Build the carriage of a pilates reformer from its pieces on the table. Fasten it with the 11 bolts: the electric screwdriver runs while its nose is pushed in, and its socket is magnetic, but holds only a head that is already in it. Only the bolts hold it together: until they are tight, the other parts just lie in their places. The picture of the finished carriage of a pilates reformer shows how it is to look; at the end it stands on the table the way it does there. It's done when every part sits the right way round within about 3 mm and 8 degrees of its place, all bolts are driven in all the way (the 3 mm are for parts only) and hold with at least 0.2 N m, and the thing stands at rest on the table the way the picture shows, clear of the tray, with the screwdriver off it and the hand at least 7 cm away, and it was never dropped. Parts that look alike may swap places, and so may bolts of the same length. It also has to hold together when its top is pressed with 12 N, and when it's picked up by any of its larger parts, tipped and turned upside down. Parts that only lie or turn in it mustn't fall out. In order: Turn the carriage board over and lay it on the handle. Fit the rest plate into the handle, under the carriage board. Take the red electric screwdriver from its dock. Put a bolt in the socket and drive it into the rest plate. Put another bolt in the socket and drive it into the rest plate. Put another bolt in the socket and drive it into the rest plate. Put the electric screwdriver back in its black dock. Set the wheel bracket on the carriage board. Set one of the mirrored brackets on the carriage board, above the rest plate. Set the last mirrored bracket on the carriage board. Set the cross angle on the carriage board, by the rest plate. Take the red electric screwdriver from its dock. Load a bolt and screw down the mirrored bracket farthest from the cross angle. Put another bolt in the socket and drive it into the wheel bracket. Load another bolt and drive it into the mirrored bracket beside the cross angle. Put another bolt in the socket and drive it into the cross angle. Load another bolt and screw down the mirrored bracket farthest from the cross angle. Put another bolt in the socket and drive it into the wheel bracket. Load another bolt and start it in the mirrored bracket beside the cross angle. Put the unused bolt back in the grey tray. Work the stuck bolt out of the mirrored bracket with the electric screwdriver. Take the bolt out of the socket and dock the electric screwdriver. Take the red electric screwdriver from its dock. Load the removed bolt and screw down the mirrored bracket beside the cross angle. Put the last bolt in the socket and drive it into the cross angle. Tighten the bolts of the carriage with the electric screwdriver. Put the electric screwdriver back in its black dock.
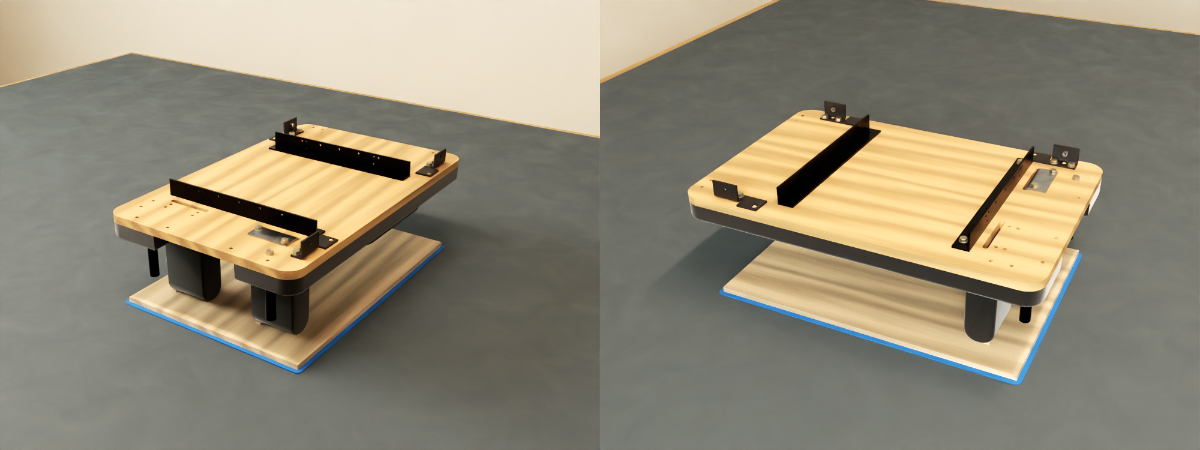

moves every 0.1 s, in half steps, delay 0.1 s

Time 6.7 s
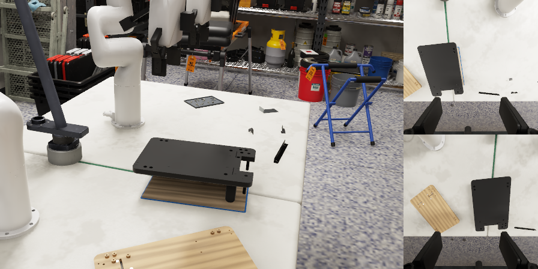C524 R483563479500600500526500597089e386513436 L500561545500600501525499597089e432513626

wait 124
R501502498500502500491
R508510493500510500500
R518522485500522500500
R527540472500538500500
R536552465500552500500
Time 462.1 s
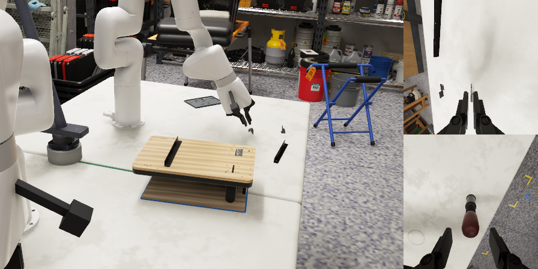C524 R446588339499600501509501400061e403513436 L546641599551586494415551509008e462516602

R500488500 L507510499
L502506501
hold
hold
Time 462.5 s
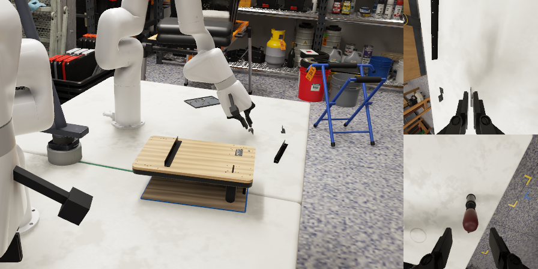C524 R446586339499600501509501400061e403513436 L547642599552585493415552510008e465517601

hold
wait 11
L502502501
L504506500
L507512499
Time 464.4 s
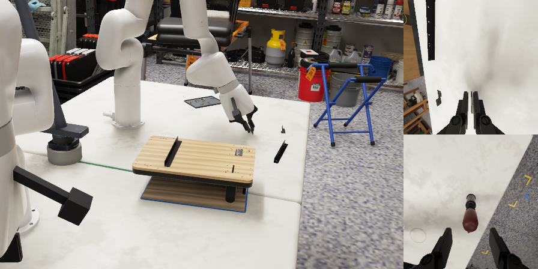C524 R446586339499600501509501400061e403513436 L550647599551586493415552510008e471520598

hold
hold
L500500500500500500492
hold
hold
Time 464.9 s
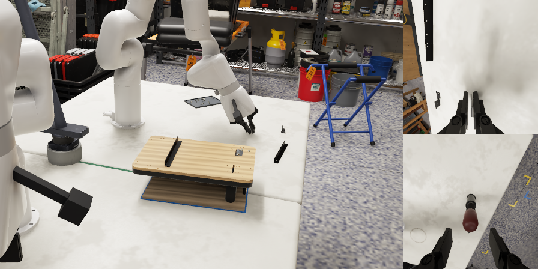C524 R446586339499600501509501400061e403513436 L550647599551585493415552510008e472521598

hold
hold
hold
hold
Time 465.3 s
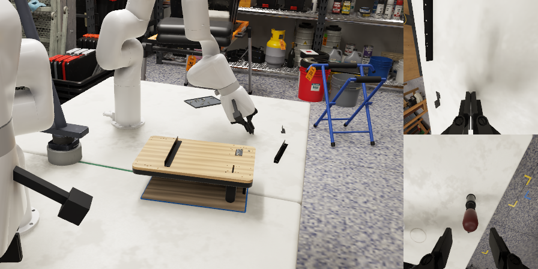C524 R446586339499600501509501400061e403513436 L550647599551585493415552510001e472521598

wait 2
L501496498
L501488498
L501478498
L502470501
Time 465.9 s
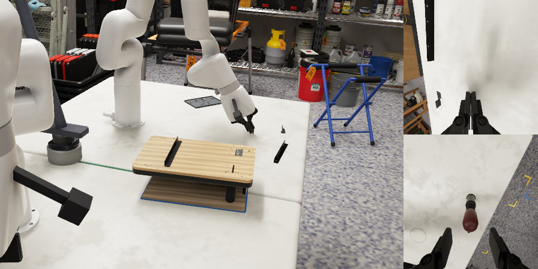C524 R446587339499600501509501400061e403513436 L550645599552585493415552510001e470519599

L500470500
L498476499
L497486498
hold
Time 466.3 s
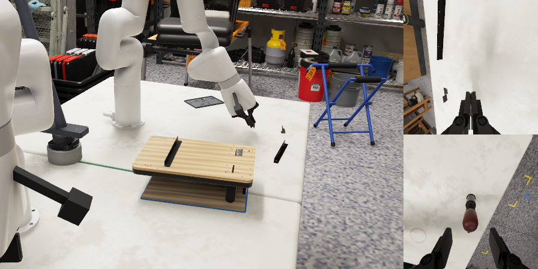C524 R446587339499600501508501400061e403513436 L550640599552585493415552510001e464516603

hold
hold
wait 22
R502500504500500500460 L500496500
R509498517502502501460 L502488501
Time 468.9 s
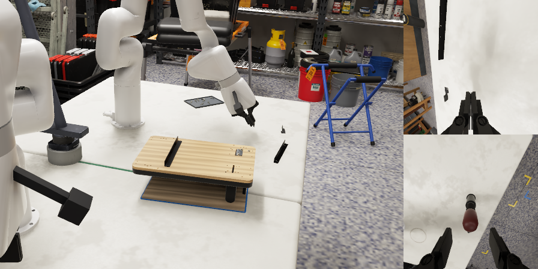C524 R446587339499600501508501400061e403513436 L550640599551585493415552510001e463516603

R517498535504502500460 L501476498
R525496553507504499460 L501468489501496505500
R529496570511506501464 L503462474501490510500
R540494587513504501500 L508456454501484514500
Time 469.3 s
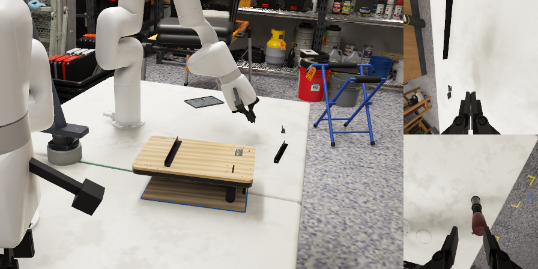C524 R449586348499600505506505400033e401512440 L550635597550586494414550508001e456514607

R542494595515504502500 L511458440502476522500
R542494595516506500500 L515458421502470529500
R542494593514508499500 L511464407500468532500
R543496598516508500500 L512466399497466533500
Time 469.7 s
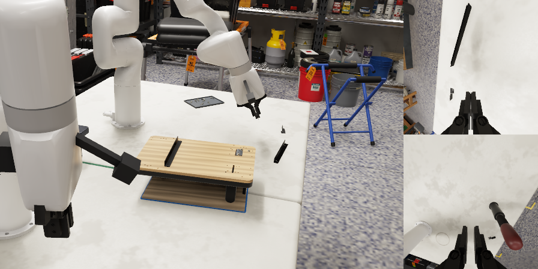C524 R458585367499599515502515401011e398511447 L553626584536593502407536492001e452513606

R545494599516506500500 L509468399496464535500
R545496599516506500500e494500527 L510466398492464534500e535520435
R544494596514506499500 L510464398490464534500
R542496595514506499500 L509466399488466533500
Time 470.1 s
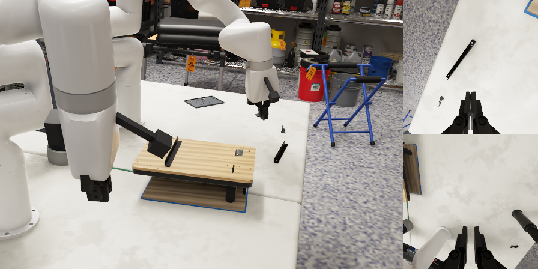C524 R467584389500597525497525403011e396511452 L556619563511599503407512466001e459517593

R542494593515506497500 L504466401485466531500
R545494595517506498500 L492468408482464531500
R546494593517506498500 L480464410479460532500
R548496594514506499500 L466462414477458533500
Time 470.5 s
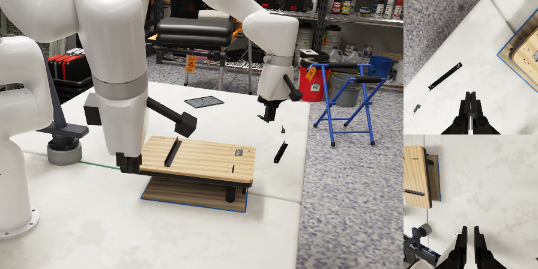C524 R475583409502593536493536407011e394511455 L555612542490599492419487443001e467522586

R545494590514508499500 L453462420473456531500
R549492597515506497500 L445460423469454531500
R549492597516506496500 L439458421466456527500
R548490601516506496500 L435458424464456523500
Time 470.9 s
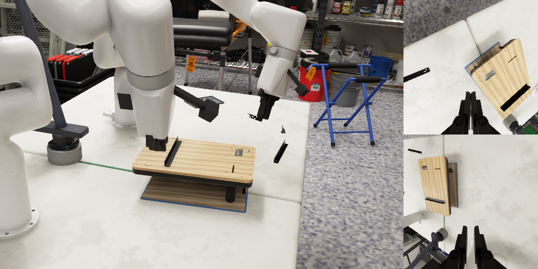C524 R486581432505589546489546412011e393511457 L543602522474590464449455426001e465520588

R546492597515508497500 L439460429463456520500
R546492597514508496500 L447464435468460516500
R544494596514506496500 L459470447472468512500
R544494596516506496500 L468478459477474508500
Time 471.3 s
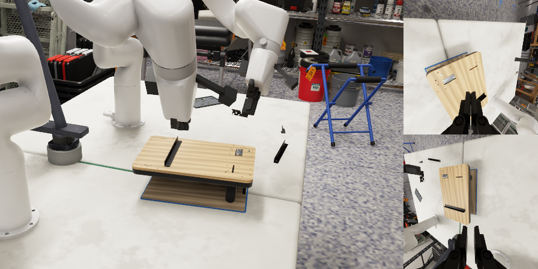C524 R494580450508584554485554417011e393512458 L533595509477576440474436428001e457516595

R546494593516508496500 L482488478486482504500
R548494594514508496500 L490496490
R546496593514506496500 L498498499
R543498587515506495500
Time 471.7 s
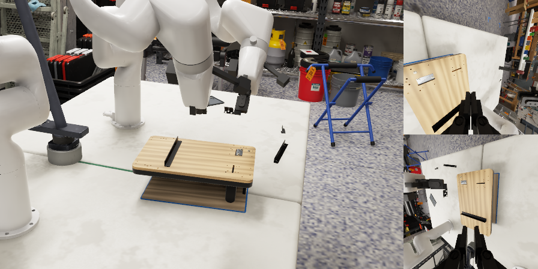C524 R504579471512578561483563424011e395511457 L529592505482570431482429432001e454514597

R539500585513506494500
R534504574509506496500
R524512562508504498500
R519520548
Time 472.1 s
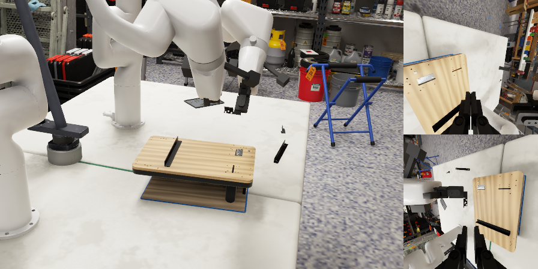C524 R511580489516572568482570431011e398511456 L529592505482571432482429432001e454514597

R514526536502502497500
R510528531
R508526523
R505518515
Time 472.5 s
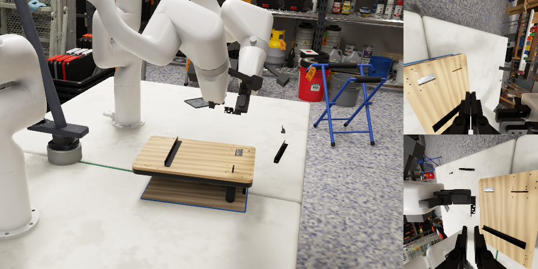C524 R513585495517571568482571431011e401512456 L529592505482571432482429432001e454514597

R501512510
R502504504
hold
hold
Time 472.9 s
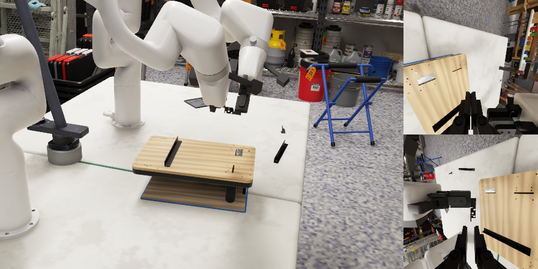C524 R514587497517571568482571431011e402512455 L529592505482571432482429432001e454514597

hold
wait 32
R500502500
R501504503
R502510508
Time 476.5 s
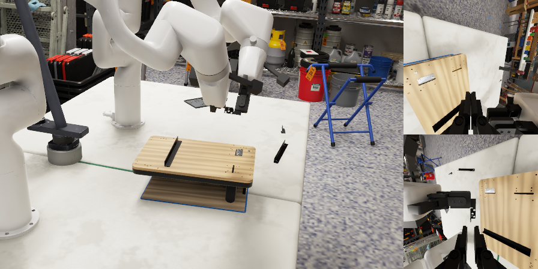C524 R514587497518571568482571432011e402512455 L529592505482571432482429432001e454514597

R504514514498500499500
R504518516
R504518518498500499500
R503516515
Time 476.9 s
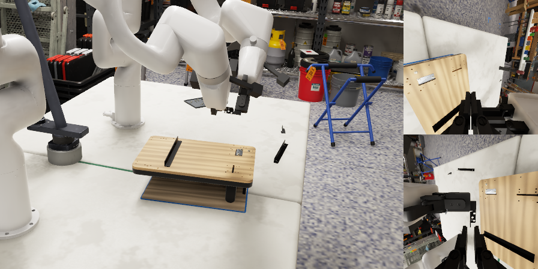C524 R515591501518571568482570431011e404512455 L529592505482571432482429432001e454514597

R502510513
R503508506
hold
R502502501
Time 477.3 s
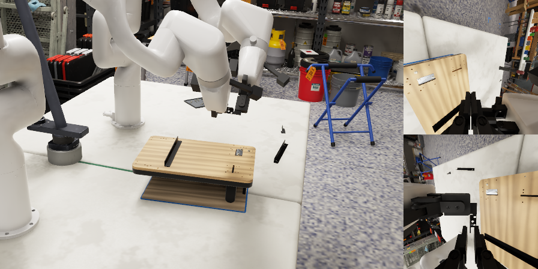C524 R515592502518572568482570431011e406512455 L529592505482571432482429432001e454514597

R500500500501500498489
hold
hold
hold
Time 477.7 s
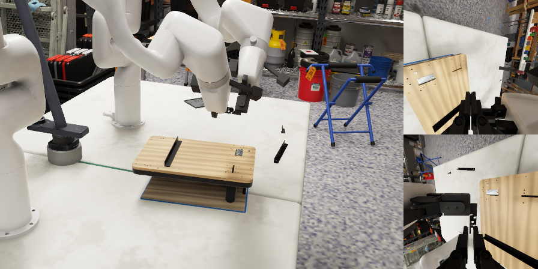C524 R515592502518571568483570431001e406512455 L529592505482571432482429432001e454514597

hold
hold
hold
hold
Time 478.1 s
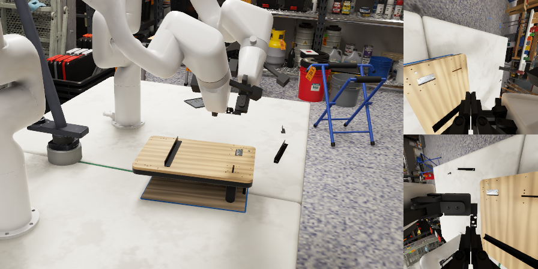C524 R515592502518571568483570431001e406512455 L529592505482571431482429432001e454514597

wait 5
L500500500499500502514
L500500500499500502505
L500500500500500500500
hold
hold
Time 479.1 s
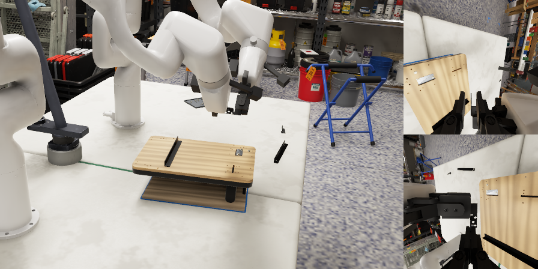C524 R515592502518571568483570431001e406512455 L529592505482570431483429432012e454514597

hold
L499498502
L503492506
L505484515
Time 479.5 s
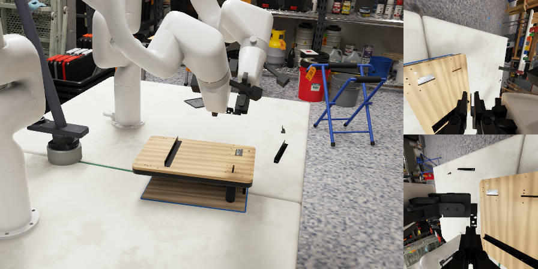C524 R515592502518571568483570431001e406512455 L529592505482570431483429432011e454514597

L509474524
L508468530
L509468528
L506476522
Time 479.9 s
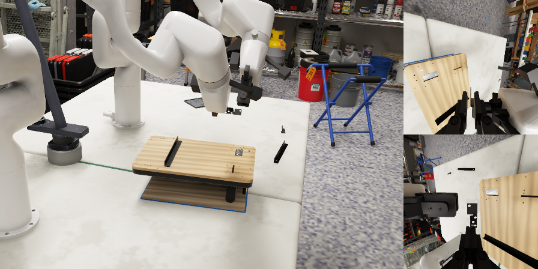C524 R515592502518571568483570431001e405512455 L531587510482570431483429432011e452513601

L501490510
L500496504
hold
hold
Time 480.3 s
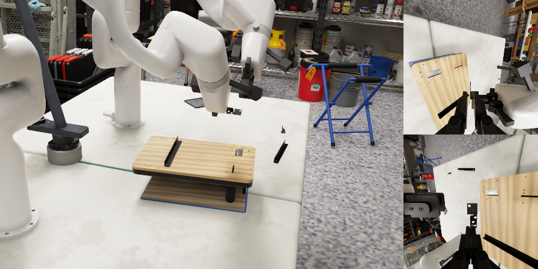C524 R515592502518571568483570431001e406512455 L531584512482570431483429432011e451513602

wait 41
R499500502497500501500 L502500501500500500534
R489506507494500503500 L506506513503502499500
R476512518487498502500 L515514527505502499500
R457522531479498504500 L524524546509504496500
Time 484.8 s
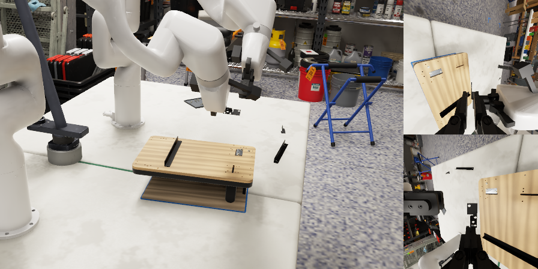C524 R512594505517576563482565427001e404512456 L533586516482572433481431430022e452513602

R442526541473496507500 L528532560514508496500
R431530548465496510500e460500530 L538540575516508496500
R424534553459496511500 L546542586519508495500
R418538559456494509500 L547546591520510493500
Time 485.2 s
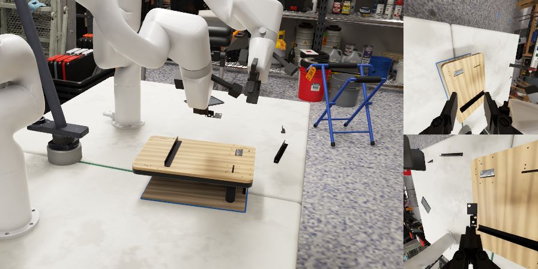C524 R499600514510588545481547414001e396512461 L540594530481580443476439424045e456514600

R423540555456496509500 L546542588520510493500
R420540556458496508500 L545544587520510493500
R418536555460494509500 L545546590521510491500e526512483
R429536545466496508500 L547546587519510490500
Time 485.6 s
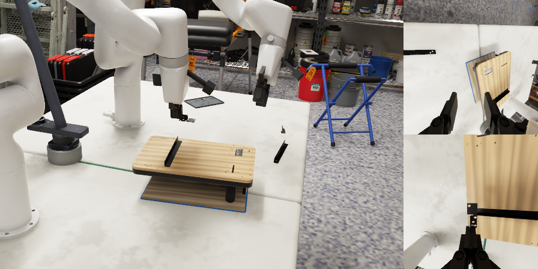C524 R481608525504599516483517403001e394512464 L550603550482588456467452419045e461516598

R445536536471498506500 L547548584519510490500
R460538526479498504500 L550548590519508490500
R476538518487498502500 L551548593519508490500
R489538507 L549544592519510490500
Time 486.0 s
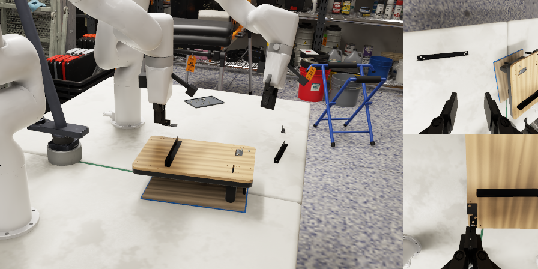C524 R472617531501600500484500401001e404512461 L561614571486595471457468415045e468520595

R496534502 L550544595519510490500
R500524500 L551542593519510488500
R500518496 L551544593519510488500
R501508498500500500500 L549544592519510488500
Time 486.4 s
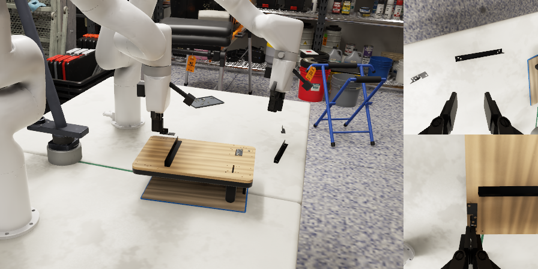C524 R472621531501600500484500401001e410513459 L570622589490598484450481416045e476524594

L544542589518508489500e531524490
L537540581516508488500
L533536572515508490500
L527526554512506491500
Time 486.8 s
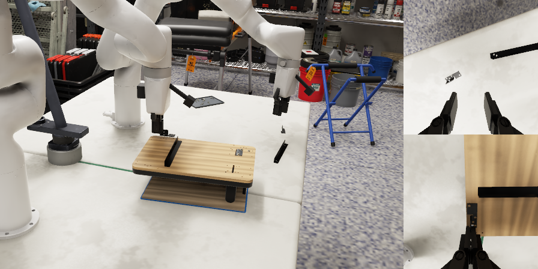C524 R472622531501600500484500401001e411513459 L578631606497600495444494417045e482529593

L519520536508504493500
L510508515
hold
hold
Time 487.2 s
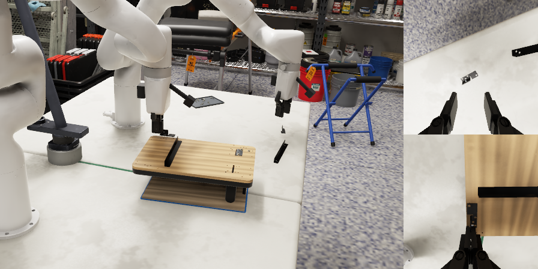C524 R472622531501600500484500401001e411513459 L580633611500600499442499418045e484530593

hold
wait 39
R502502501
R502506501
R500508500
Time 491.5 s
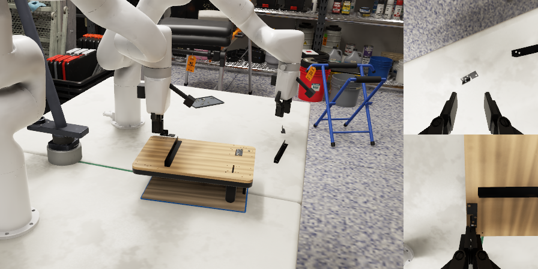C524 R472622531500600500484500401001e412513458 L580633611500600499442499418045e484530593

R500508500
R501508498
R501508498
R500508500
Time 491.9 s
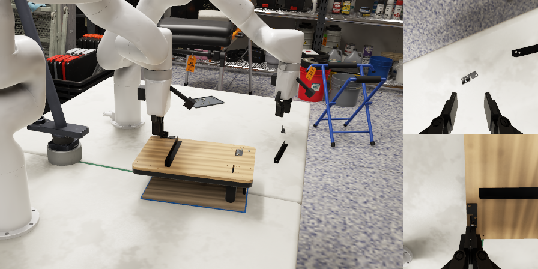C524 R472624531500600500484500401001e414514458 L580633611500600499442499418045e484530593

R500506500
hold
hold
hold
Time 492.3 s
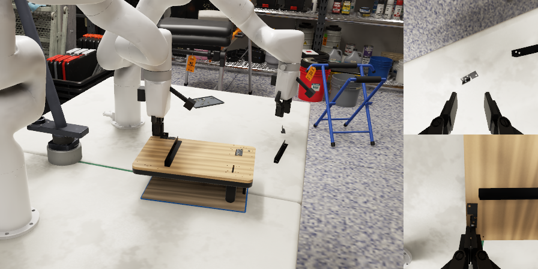C524 R472624531501600500484500401001e414514458 L580633611500600499442499418045e484530593

hold
hold
hold
hold
